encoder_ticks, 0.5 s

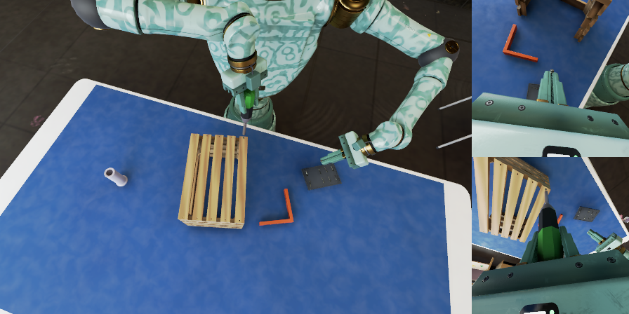R joints 125 30 -98 125 125 -85 80, 374 -46 385, 23 18 -96, -64 77 -1, 34. L joints 73 68 -87 103 -76 55 -80, 452 237 189, 12 -69 -71, -99 -17 0, 2. Torso joints 357. Base. Camera 766 -79 910, -40 0 -92, -4 100 2
3470,2388,938,3470,3474,1078,2957,34,2877,2824,1059,3221,1183,2674,1137,2,357,0,0,2048

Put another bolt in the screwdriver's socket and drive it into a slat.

3478,2389,942,3466,3486,1073,2954,24,2877,2824,1059,3221,1183,2673,1137,0,357,0,0,2048
